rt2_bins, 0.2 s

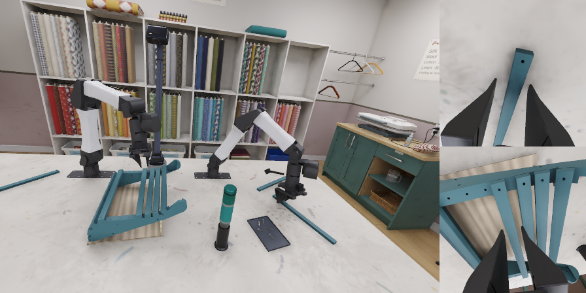R 210 -24 140, 20 13 -97, -12 99 11, 24. L 293 594 16, 14 5 -99, -38 93 -1, 44. Camera 990 135 556, -91 18 -37, 15 98 11

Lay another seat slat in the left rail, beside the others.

0 128 128 128 128 128 128 174 129 130 127 130 127 128 106
